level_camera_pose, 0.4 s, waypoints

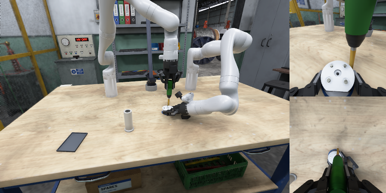R 135 253 723, 3 100 1, 99 -3 16, 29. L 134 398 697, -64 42 65, 71 0 70, 65. Camera 415, -1 40 92, 100 2 0
R534563431503600501599497516029 L533599424436542565571500570065

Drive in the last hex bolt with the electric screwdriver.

R533565431500600500599500516000 L534600424436542564571500570060
